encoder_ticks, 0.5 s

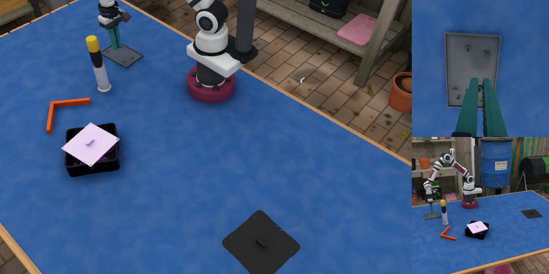R joints 73 38 107 -10 42 3, 117 -376 56, 1 0 -100, 100 5 1, 6. Camera 776 697 961, -47 -44 -77, -68 73 0
2876,2476,3263,1932,2523,2086,6

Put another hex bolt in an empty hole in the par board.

2849,2361,3136,1841,2867,2057,0
